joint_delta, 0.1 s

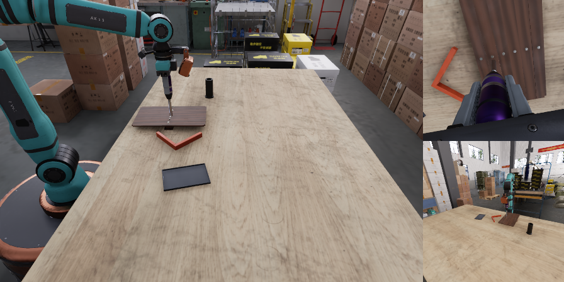R joints -6 -9 113 0 77 14, 551 54 165, 0 0 -100, 13 99 0, 33. Base. Camera 601 -898 572, 10 81 -58, 99 -14 -1

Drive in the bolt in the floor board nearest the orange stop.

R500500499500501500467 B500500500
